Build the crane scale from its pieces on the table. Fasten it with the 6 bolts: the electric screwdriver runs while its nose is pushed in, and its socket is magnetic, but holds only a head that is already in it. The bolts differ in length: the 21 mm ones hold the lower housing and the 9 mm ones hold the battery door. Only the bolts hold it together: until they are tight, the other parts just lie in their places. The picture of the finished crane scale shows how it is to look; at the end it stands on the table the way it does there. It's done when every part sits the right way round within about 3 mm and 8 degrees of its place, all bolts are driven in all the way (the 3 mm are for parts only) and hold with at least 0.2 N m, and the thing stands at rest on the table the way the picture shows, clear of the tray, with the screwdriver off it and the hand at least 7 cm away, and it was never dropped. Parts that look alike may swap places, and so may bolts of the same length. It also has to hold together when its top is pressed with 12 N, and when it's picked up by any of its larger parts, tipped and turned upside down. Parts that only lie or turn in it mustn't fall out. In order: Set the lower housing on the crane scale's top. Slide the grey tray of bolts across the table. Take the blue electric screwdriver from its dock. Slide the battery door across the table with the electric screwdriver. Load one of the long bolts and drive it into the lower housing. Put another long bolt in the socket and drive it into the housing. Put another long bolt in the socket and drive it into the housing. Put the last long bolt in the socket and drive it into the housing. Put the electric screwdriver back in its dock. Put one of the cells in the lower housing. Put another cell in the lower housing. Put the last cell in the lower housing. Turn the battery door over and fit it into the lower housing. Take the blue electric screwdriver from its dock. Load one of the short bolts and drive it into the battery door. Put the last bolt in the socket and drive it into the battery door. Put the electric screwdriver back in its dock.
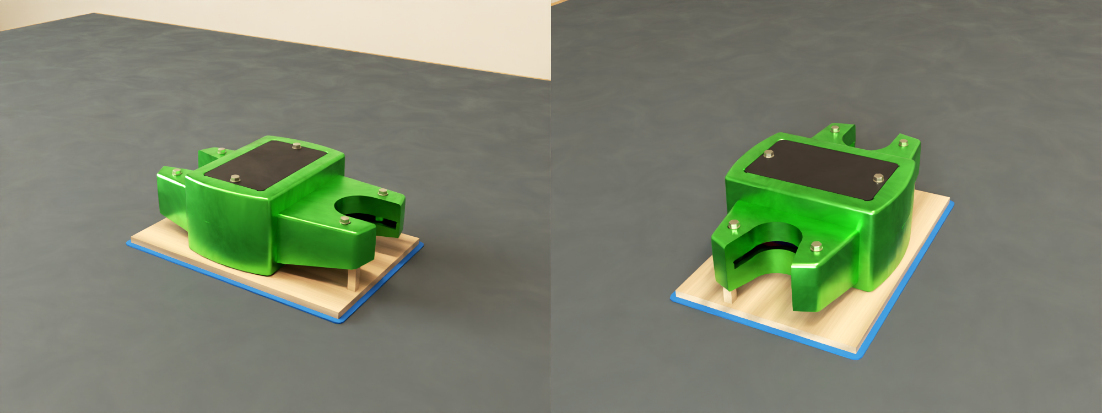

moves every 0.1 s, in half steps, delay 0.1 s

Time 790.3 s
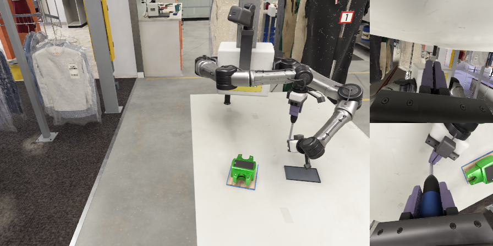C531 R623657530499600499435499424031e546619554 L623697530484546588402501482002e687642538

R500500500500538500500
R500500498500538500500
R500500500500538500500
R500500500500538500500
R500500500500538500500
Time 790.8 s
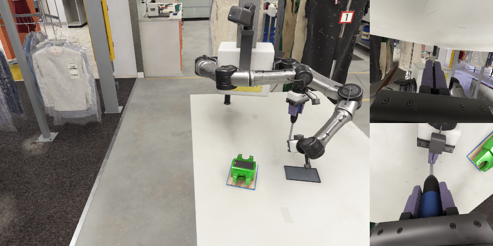C531 R623657530499600499413499451031e546619554 L623697530484546588402501482002e687642538

R500500500500538500500
R500500498500538500500
R498500500500538498500
R498500500500538498500
R500500500500536500500
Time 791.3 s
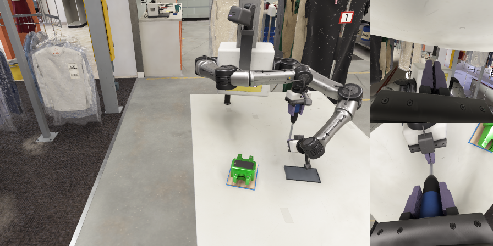C531 R622657530499600499401499484031e545619553 L623697530484546588402501482002e687642538

R500500500500538500500
R500500500500538500500
R500500500500538500500 L500500500500500500490
R500500500500538500500
R500500500500538500500
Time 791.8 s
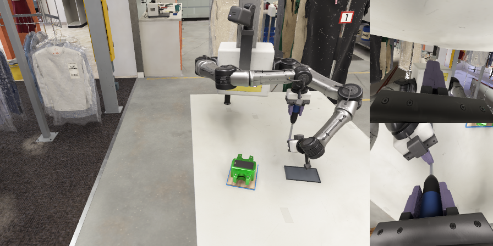C531 R622658531498600500402498519031e545619553 L623697530484546588402501482000e687642538

R498500500500536498500
R496500500500536498500
R500500500500538500500
R502500500500538502500
R500500500500538500500
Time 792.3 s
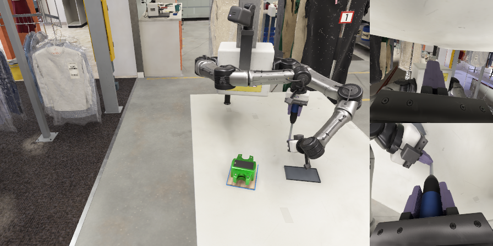C531 R622658531499600501414499551031e544619553 L623697530484546587402501482000e687642538

R500500498500538500500
R498500498500524500500
R500500502498498500500
R502500502498482500500 L500498500500500500504
R500500498500486500500
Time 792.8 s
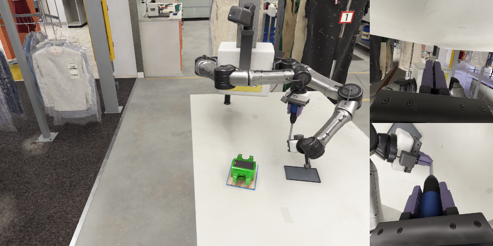C531 R622658531499600500424499565031e544618553 L623697530484546587402501482002e687642538

hold
hold
R500502500
hold
hold
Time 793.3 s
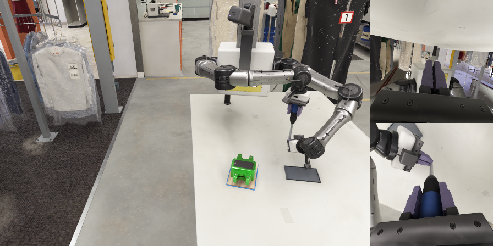C531 R622658531499600501421499561031e544619553 L623697530485546587402501482002e687642538

hold
L500498498
hold
Re526630494
hold
R500502498502502498500
hold
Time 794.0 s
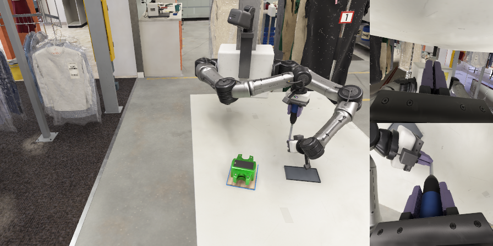C531 R622658532499600500421499561031e547634553 L623697530485546587402501482002e687643538

hold
hold
hold
hold
hold
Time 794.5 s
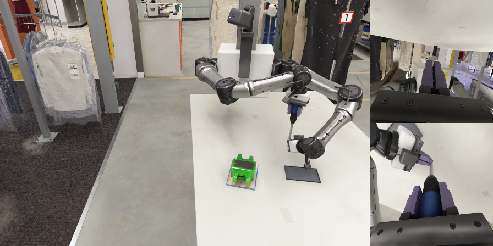C531 R622658531499600501421499561031e548635553 L623697530485546587402501482002e687643538

R500500500
L500500500500500500515
L500500500502500500511
hold
L500498500500500500500
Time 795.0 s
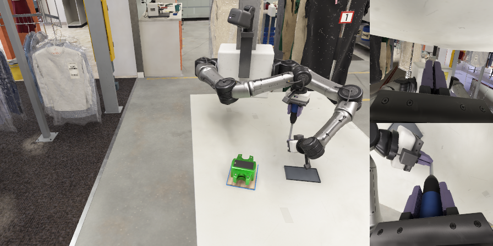C531 R622658531499600500421499561031e548635553 L623697530485546588402501482002e687643538

hold
hold
hold
hold
hold
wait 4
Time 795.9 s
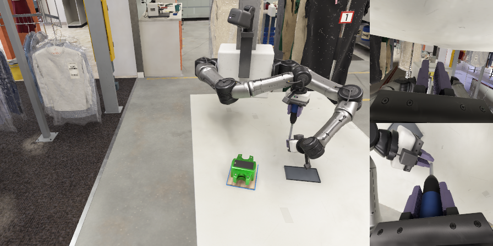C531 R622658531499600500421499561031e548635553 L623697530485546587402501482013e687643539

hold
hold
hold
hold
hold
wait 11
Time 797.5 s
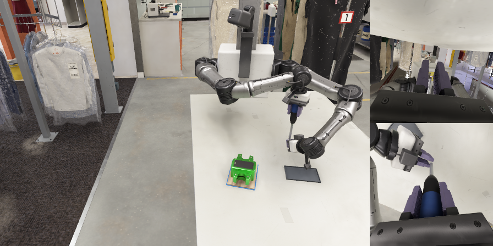C531 R622658531499600500421499561031e548635553 L623697530485546587402501482013e687643539

hold
hold
hold
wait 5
R500496498 L502500496
R498480498e496476500 L506498474
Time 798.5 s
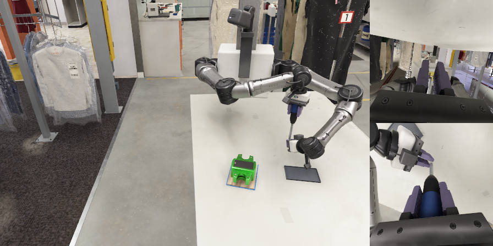C531 R622658531499600500421499561031e548635553 L623697530485546587402501482013e687643539

R490466492e488454500 L511494452500500500540
R464474474e462444496 L513484438500500500540
R438496457500502500500e438448495 L519472438500500500540
R423504451500504500500e426450497 L525446450500500500540
R421508449500504500500 L532428468500500500540
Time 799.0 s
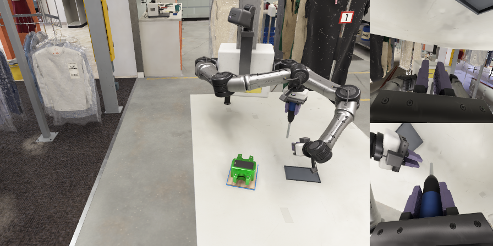C531 R615654527499600500421499562031e540625552 L626694518484546588402501482017e682642536

R423506449500504500500e438492495 L538412478500500500534
R423512447 L540414482e512438508
R421512445500502500500 L530428484e496420504
R417512445500504500500 L522444488e486420502
R417508445 L512466494
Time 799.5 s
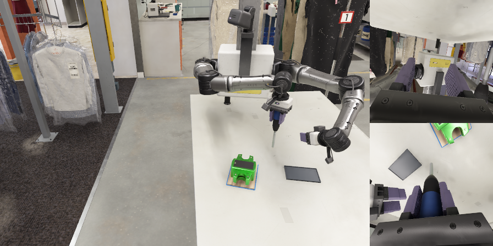C531 R594657513499600501423499564031e524624551 L635674512484546588402501481060e685629537

R421510443500502502500
R425512447500502502500
R427514451500504500500 L500500500
R444524463
R470530478e486512500
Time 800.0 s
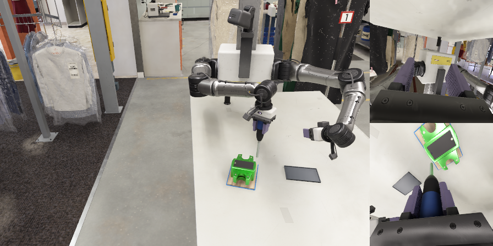C531 R574660499499600501425499566031e514626552 L637669511484546588402501482060e684623538

R492522492
hold
R502500500
hold
hold
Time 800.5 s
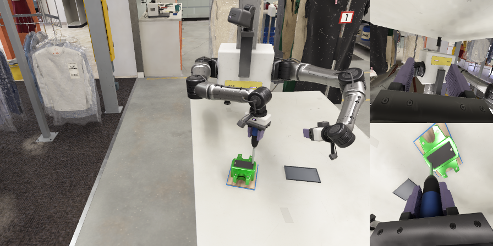C531 R570665496499600501425499566031e512628551 L637669511484546588402501482060e683622537

hold
hold
hold
hold
hold
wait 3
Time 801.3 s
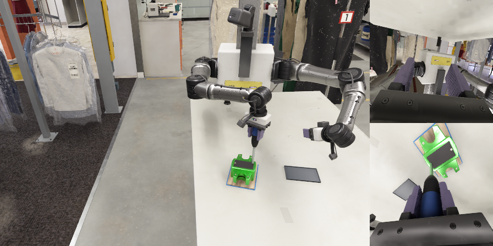C531 R570665496499600501425499566031e512628551 L637669511484546588402501482060e683622537

hold
hold
hold
hold
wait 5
R500500500
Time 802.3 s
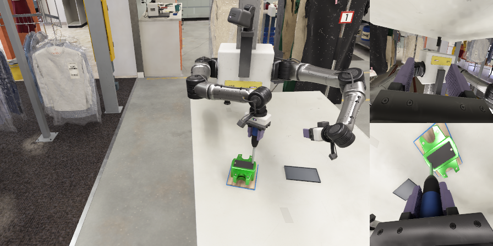C531 R570665496499600501425499566031e512628551 L637669511484546588402501482060e683622537

R502504502
R502508502
R502510502
R502510500
R500508500
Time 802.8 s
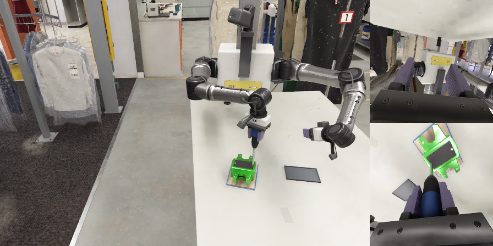C531 R570667497499600501425499566031e512629551 L637669511484546588402501482060e683622537

R500498500
hold
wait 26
R500500500
hold
R498502500
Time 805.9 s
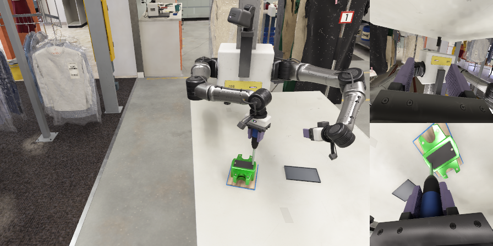C531 R570667497499600501425499566031e512629551 L637669511484546588402501482060e683622537

hold
R500502498
hold
R502500498
R502500498
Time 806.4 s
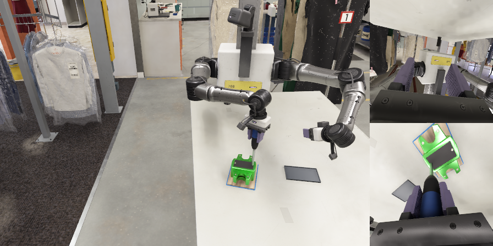C531 R570668496499600501425499566031e512630551 L637669511484546588402501482060e683622537

R504502500
hold
R502500502
R500500502
R498500502
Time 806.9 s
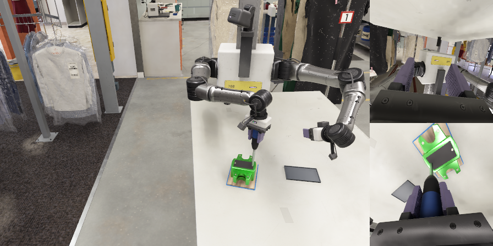C531 R570668497498600500425498566031e512630551 L637669511484546588402501482060e683622537

hold
R498502500
hold
R500500498
hold
